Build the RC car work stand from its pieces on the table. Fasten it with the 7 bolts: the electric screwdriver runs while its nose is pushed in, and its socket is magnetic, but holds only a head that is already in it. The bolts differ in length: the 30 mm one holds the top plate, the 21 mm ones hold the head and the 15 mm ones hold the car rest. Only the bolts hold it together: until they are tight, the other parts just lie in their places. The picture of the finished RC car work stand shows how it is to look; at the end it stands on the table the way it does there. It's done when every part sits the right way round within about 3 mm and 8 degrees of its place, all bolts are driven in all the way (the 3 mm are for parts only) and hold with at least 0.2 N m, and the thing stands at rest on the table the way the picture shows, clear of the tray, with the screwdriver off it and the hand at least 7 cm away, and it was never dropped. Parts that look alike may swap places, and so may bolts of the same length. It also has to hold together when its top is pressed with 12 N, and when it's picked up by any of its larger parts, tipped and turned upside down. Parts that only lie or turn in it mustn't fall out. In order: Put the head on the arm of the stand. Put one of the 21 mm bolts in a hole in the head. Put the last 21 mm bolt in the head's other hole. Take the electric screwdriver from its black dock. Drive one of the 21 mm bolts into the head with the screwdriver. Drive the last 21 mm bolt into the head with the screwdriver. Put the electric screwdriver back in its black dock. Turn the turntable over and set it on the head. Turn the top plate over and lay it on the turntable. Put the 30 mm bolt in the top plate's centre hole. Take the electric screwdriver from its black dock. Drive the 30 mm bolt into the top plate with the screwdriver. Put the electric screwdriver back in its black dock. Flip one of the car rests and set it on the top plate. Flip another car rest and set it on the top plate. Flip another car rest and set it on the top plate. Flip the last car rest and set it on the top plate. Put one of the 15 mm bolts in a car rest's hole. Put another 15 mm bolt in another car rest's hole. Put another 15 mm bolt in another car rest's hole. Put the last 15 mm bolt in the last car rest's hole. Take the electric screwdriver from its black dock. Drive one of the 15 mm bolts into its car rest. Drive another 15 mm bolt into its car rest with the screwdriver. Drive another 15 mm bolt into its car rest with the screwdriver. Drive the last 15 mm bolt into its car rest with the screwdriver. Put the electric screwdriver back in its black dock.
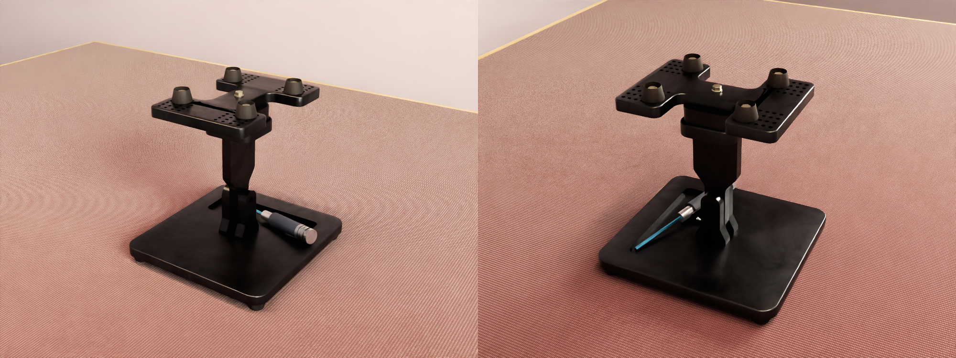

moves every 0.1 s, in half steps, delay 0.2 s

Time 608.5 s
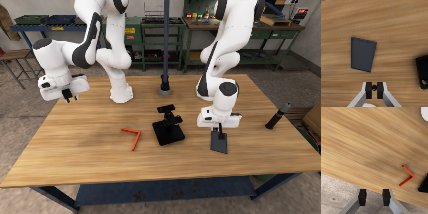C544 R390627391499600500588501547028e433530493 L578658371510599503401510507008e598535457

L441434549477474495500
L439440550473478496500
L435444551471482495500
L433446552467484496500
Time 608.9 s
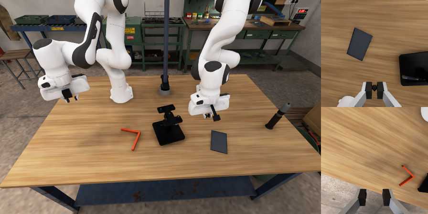C544 R390627391499600500588501547028e433530493 L566643381514598489402513484008e601530474

L429448553465488495500
L428456556462492494500
L428462556460494493500
L429468558458496493500
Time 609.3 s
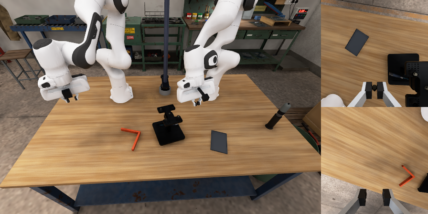C544 R390627391499600500588501547028e433530493 L552632392520592467405510470008e605529490

L424474557453498493500
L422486556452502489500
L425502553451504487500
L432526544451504487500
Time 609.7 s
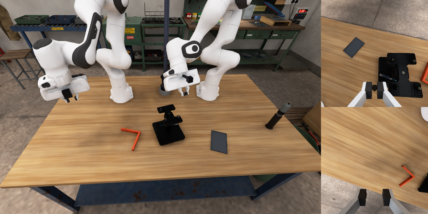C544 R390627391499600500588501547028e433530493 L537626404527575440407505465008e603530501

L443544532452504489500
R500500500 L457554517458506489500
L470552504465506491500
L484542497477504495500
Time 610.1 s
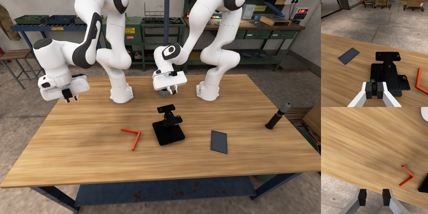C544 R391627391499600500588501547028e434530493 L523632413530547417406501466008e593530494

L494530496488502496500
hold
R500500500
hold
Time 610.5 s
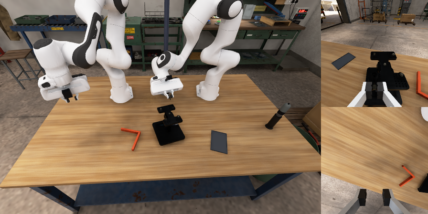C544 R391627391499600500588501547028e434530493 L520639412530534411405500468008e584533475

L502502499500500500500
hold
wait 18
L503502495
L505502490
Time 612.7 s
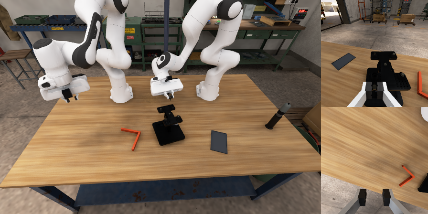C544 R391627391499600500588501547028e434530493 L520640412530533411405500468008e583533474

L508504478
L509506470
L510508467
L511510471
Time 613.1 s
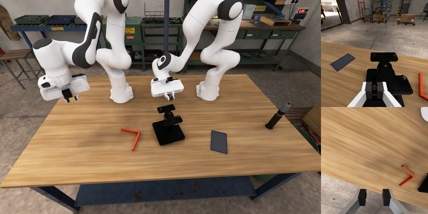C544 R391627391499600500588501547028e434530493 L521640409530533411405500468008e584533473

L506512479
L504514488
L501510496
L500508500
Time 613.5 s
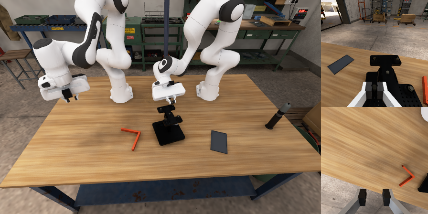C544 R391627391499600500588501547028e434530493 L523643404530533411405500468008e583534469

hold
hold
hold
hold
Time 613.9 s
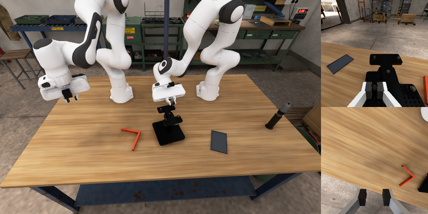C544 R391627391499600500588501547028e434530493 L523644404530533411405500468008e583535467

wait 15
L501500497501500502500
hold
L501502497501500502500
L500504500501500502500
hold
